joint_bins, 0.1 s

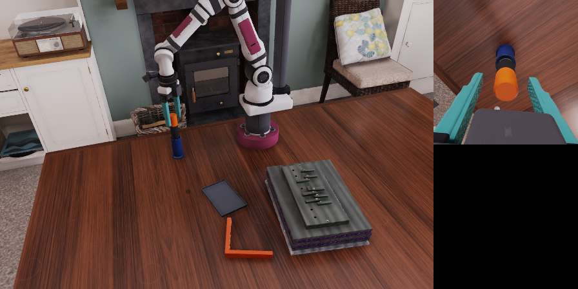R joints 87 14 116 -15 58 -153, 20 -335 934, 1 0 -100, 77 -64 1, 59. Camera 1127 -416 1604, -79 17 -59, 25 97 -5

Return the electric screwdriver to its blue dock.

127 124 124 123 137 127 197
